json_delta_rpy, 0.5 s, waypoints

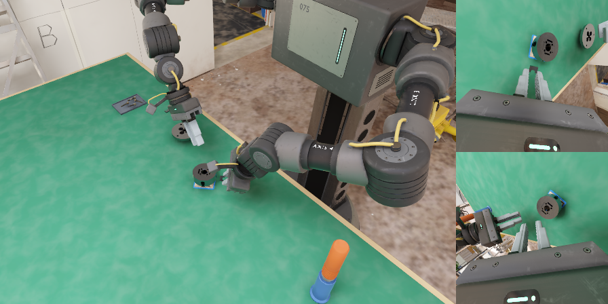R 508 -70 156, 0 58 -82, 0 -82 -58, 17. L 492 48 87, 1 -54 -84, -65 -64 41, 15. Base. Camera 885 548 827, -44 -56 -71, -78 62 0

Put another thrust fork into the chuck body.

{"right": {"position": {"x": -0.1, "y": -0.1, "z": 0.1}}, "left": {"position": {"x": 13.7, "y": -71.1, "z": 30.1}, "rotation": {"roll": -9.5, "pitch": -34.6, "yaw": -31.7}, "grip": 0.07}}
